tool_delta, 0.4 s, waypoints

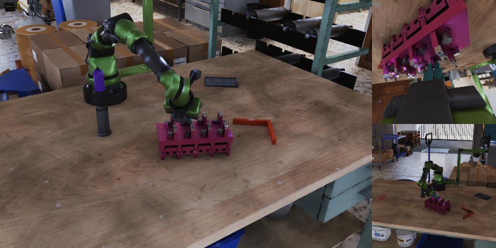R 17 521 959, 14 73 67, -96 -7 28, 6. Camera 631, 1 49 87, 100 -2 0

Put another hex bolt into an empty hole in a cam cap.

R500500500500500500515
